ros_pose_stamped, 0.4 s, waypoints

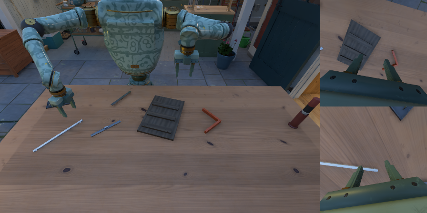R 516 -326 71, 0 0 -100, -96 29 0, 62. L 412 297 247, 0 0 -100, 0 100 0, 60. Base. Camera 1122 169 690, -72 1 -69, 0 100 1
right_pose: {position: {x: 0.5161, y: -0.3264, z: 0.0714}, orientation: {x: -0.596, y: 0.803, z: 0.001, w: 0.000}}
right_gripper: {position: 0.0620}
left_pose: {position: {x: 0.4117, y: 0.2969, z: 0.2473}, orientation: {x: 0.000, y: 1.000, z: -0.001, w: 0.001}}
left_gripper: {position: 0.0600}
base: {forward: 0.0000, left: 0.0000, turn_left: 0.000}

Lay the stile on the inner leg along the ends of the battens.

right_pose: {position: {x: 0.5152, y: -0.3259, z: 0.0716}, orientation: {x: -0.595, y: 0.803, z: 0.001, w: 0.000}}
left_pose: {position: {x: 0.4110, y: 0.2978, z: 0.2476}, orientation: {x: 0.000, y: 1.000, z: -0.001, w: 0.001}}
base: {forward: 0.0017, left: -0.0651, turn_left: 0.000}
